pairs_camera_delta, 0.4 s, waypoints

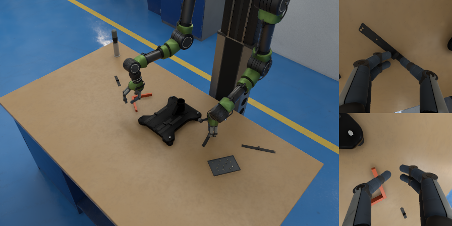R -237 -72 1792, -42 74 52, -89 -22 -41, 18, tips 0 -18 145, 12 17 146, -12 17 146. L 235 108 1729, -1 70 72, -15 -71 69, 19, tips 0 18 145, 12 -18 147, -12 -18 147. Base. Camera 1330, 2 -70 -71

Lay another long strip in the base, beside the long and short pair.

R: position x=+0 y=+0 z=+0 grip=+1 thumb thumb_x=+0 thumb_y=+0 thumb_z=+0 index index_x=+0 index_y=+1 index_z=+0 middle middle_x=+0 middle_y=+0 middle_z=+0 | L: position x=+0 y=+8 z=+7 rotation rx=+0.0 ry=-0.1 rz=+0.0 grip=+1 thumb thumb_x=+0 thumb_y=+0 thumb_z=+0 index index_x=+0 index_y=-1 index_z=+0 middle middle_x=+0 middle_y=-1 middle_z=+0 | base forward=+0 left=+0 turn_left=+0.0
